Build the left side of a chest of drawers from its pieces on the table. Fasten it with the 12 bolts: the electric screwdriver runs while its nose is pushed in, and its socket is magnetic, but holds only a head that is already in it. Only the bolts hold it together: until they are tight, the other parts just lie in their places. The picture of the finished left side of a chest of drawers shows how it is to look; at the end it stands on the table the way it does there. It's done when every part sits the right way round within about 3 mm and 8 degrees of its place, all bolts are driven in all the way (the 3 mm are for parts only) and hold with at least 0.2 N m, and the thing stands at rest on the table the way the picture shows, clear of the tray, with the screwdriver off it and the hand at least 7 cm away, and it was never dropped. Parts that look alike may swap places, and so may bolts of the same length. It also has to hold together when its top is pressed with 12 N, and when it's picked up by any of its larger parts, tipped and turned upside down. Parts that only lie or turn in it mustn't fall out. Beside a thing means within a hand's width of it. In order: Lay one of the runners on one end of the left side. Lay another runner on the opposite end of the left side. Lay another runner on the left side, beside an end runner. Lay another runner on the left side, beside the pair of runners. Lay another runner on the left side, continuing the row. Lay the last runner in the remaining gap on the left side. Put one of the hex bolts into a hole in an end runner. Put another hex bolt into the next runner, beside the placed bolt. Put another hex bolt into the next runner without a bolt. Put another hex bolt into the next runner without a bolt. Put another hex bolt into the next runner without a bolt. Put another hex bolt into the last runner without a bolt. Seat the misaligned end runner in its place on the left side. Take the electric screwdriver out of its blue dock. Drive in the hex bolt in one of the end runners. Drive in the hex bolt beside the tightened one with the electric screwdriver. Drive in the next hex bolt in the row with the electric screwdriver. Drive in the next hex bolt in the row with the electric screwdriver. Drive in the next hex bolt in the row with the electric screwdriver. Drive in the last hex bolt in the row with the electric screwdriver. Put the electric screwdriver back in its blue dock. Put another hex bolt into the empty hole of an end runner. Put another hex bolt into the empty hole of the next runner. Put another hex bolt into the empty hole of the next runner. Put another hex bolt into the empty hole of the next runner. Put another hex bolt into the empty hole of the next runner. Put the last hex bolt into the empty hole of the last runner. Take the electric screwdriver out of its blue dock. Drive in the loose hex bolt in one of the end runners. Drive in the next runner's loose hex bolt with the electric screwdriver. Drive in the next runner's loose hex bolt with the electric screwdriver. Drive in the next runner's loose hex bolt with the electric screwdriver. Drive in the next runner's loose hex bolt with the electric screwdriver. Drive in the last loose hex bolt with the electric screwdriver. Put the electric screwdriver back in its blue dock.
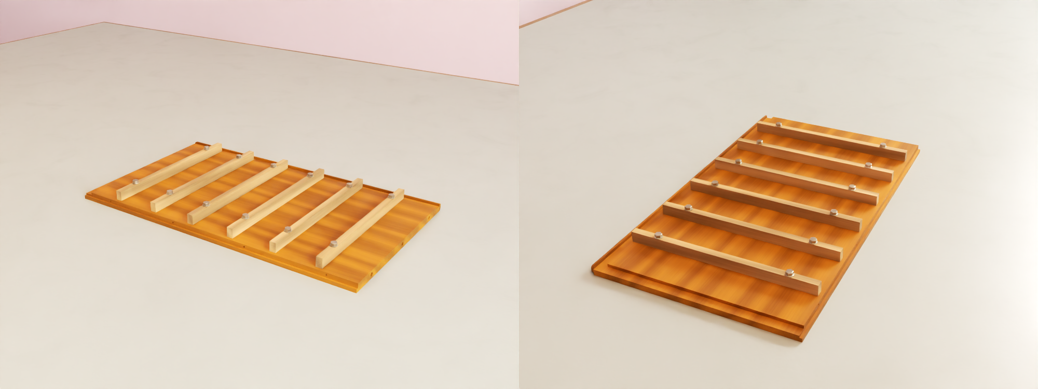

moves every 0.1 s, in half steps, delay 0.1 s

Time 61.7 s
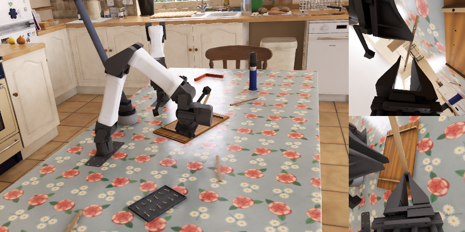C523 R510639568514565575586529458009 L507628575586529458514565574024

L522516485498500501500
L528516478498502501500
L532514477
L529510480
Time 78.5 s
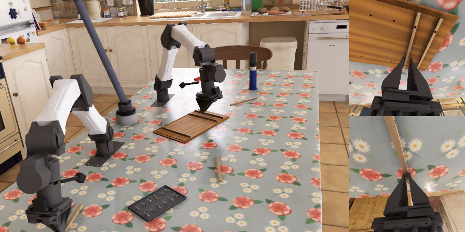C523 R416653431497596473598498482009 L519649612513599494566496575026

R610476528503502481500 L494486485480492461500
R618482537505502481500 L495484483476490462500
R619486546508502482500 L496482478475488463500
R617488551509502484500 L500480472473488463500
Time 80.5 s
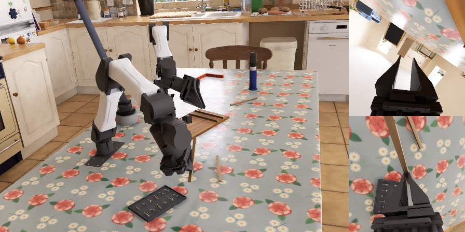C523 R503643486534593515590473466009 L516627572585528455531541586029

R549480601522502500500 L485484478467488494500
R545478603522502502500 L498490479475490497500
R544476601522502502500 L513492480484494498500
R536476602523504504500 L518494480491498499500
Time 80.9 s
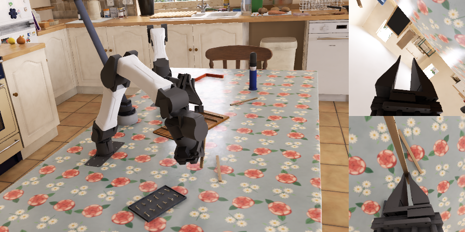C523 R512641504533590528590478462009 L515622568589517457528557578029

R530476602521504505500 L515494483
R523476603522502506500 L515494490
R520476604523502508500
R514476602523502508500
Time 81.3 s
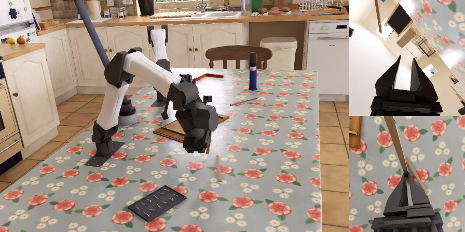C523 R518639522531587539590487458009 L516622566589516457527558577029

R510476601521502511500
R505476601522502513500 L505496491497500499500
R501476601520500513500
R495478597520500513500
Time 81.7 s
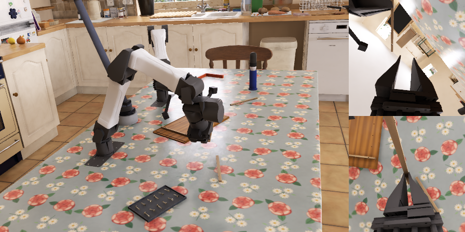C523 R521636540525583551590500456009 L516622566589515457527558577029

R493478591518500514500 L506498493
R492480578516502513500
R492482561513502510500
R493486542509500507500
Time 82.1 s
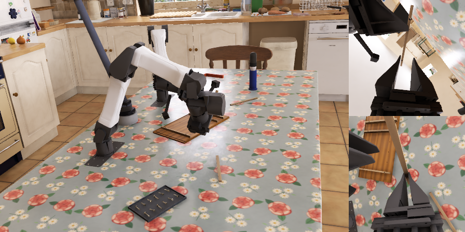C523 R520634555517579559589512457009 L516622566589515457528558576029

R495488526
R496490517
hold
hold
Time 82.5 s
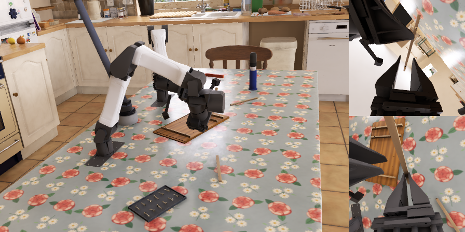C523 R520634559515578561589516457009 L516622566589515457527558576029

hold
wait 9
L504500494498500501495
L508502493
L513504490500500500497
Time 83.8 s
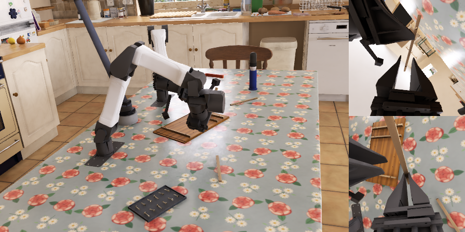C523 R520634559515578561589516458009 L516622566589515457527559576024

L520510486
L528514483
L531516481
L532514483
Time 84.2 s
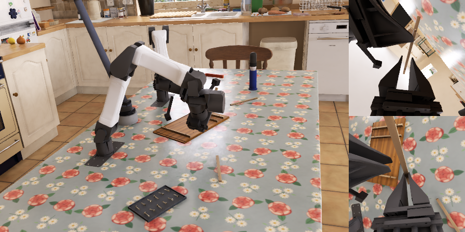C523 R520634559515578561589516458009 L520624565589515457527558577022

L526508483
L520504486
L513502489
hold
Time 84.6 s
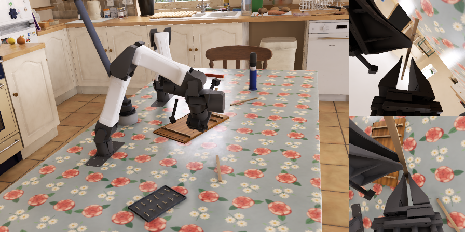C523 R520634559515578561589516458009 L523626563589515457527558577022

hold
L506500493498500501495
hold
L506502493500500500495
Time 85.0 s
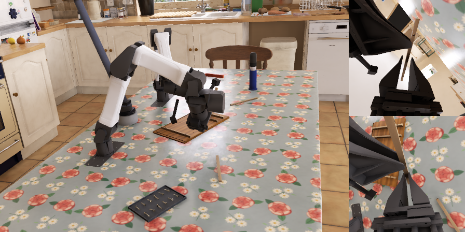C523 R519634559515578561589516458009 L524626563589515457527558577017

L504502494500500500500
L504502494500500500497
hold
L506502493500500500497
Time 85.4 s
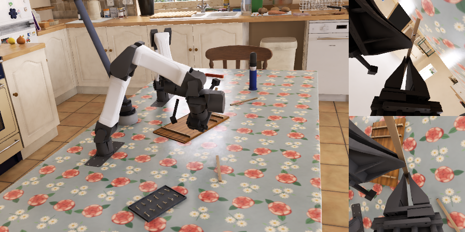C523 R519634559515578561589516458009 L524626563589515457527558577007

hold
L504500494
hold
L504500494498500501500
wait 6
R498490507504500499515
hold
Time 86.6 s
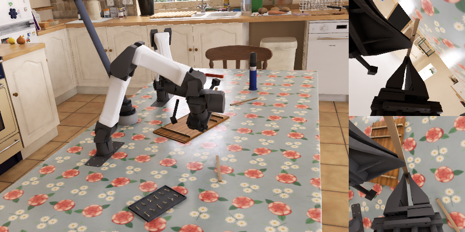C523 R520634559515578561589516457011 L524626563589515457527558577005

hold
R496492506502500499500
L504498494
L504488499503502501500
L506482504509506501500
